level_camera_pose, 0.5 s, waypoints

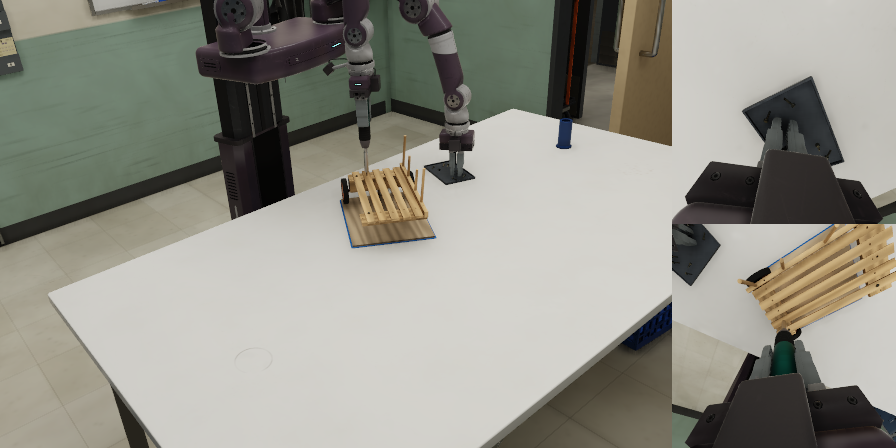R 31 549 1606, 1 100 0, -21 1 -98, 31. L 297 779 1753, 0 100 0, -95 0 32, 10. Base. Camera 794, -4 47 88, 100 8 0
R508637651501600500479501402031 L574695688500600500405500532010 B500500500

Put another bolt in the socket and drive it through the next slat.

R508638652501600501479501402021
